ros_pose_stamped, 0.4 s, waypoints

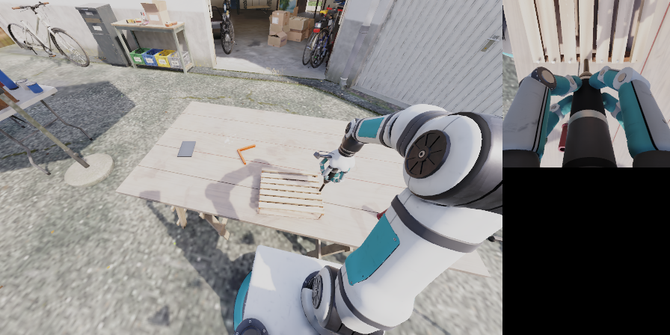R 526 -44 970, 0 2 -100, 68 -73 -2, 29, tips 0 -22 145, 22 -10 145, 16 17 145, -10 19 144, -21 -4 144. Base. Head 13 51. Camera 15 204 1578, 61 14 -78, 22 -97 0
pose: {position: {x: 0.5263, y: -0.0437, z: 0.9703}, orientation: {x: -0.930, y: -0.368, z: -0.003, w: 0.012}}
gripper: {position: 0.0286}
thumb: {thumb_x: 0.0000, thumb_y: -0.0225, thumb_z: 0.1452}
index: {index_x: 0.0215, index_y: -0.0100, index_z: 0.1451}
middle: {middle_x: 0.0158, middle_y: 0.0169, middle_z: 0.1446}
ring: {ring_x: -0.0099, ring_y: 0.0189, ring_z: 0.1440}
little: {little_x: -0.0205, little_y: -0.0041, little_z: 0.1445}
base: {forward: 0.0000, left: 0.0000, turn_left: 0.000}
head: {pan: 0.224, tilt: 0.893}

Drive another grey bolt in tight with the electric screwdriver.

pose: {position: {x: 0.5268, y: -0.0440, z: 0.9679}, orientation: {x: -0.931, y: -0.365, z: -0.007, w: 0.011}}
gripper: {position: 0.0140}
thumb: {thumb_x: 0.0020, thumb_y: 0.0036, thumb_z: 0.1291}
index: {index_x: -0.0139, index_y: 0.0098, index_z: 0.1151}
middle: {middle_x: -0.0107, middle_y: -0.0133, middle_z: 0.1126}
ring: {ring_x: 0.0114, ring_y: -0.0119, ring_z: 0.1143}
little: {little_x: 0.0125, little_y: 0.0030, little_z: 0.1200}
base: {forward: 0.0002, left: -0.0001, turn_left: 0.000}
